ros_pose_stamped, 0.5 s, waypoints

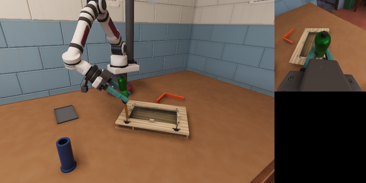R 375 -142 157, 39 70 -60, 78 -60 -20, 31. Camera 873 -397 426, -78 48 -40, 52 86 2
pose: {position: {x: 0.3751, y: -0.1421, z: 0.1566}, orientation: {x: -0.821, y: -0.355, z: -0.355, w: 0.272}}
gripper: {position: 0.0314}

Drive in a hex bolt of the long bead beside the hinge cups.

pose: {position: {x: 0.3747, y: -0.1419, z: 0.1537}, orientation: {x: -0.821, y: -0.355, z: -0.355, w: 0.272}}
gripper: {position: 0.0000}
